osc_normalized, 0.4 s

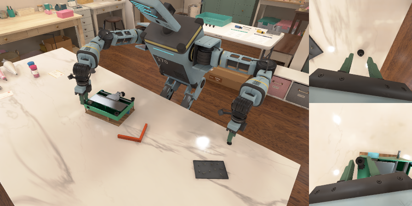R 689 -185 97, 7 -12 -99, -87 -50 0, 38. L 340 599 51, 0 -1 -100, -100 0 0, 42. Base. Camera 1161 777 827, -60 -52 -60, -65 76 1

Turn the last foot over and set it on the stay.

[0.000, 0.000, 0.000, 0.000, 0.000, 0.000, 0.31, -0.003, -0.009, -0.155, 0.019, -0.003, 0.000, 0.24, 0.000, 0.000, 0.000]
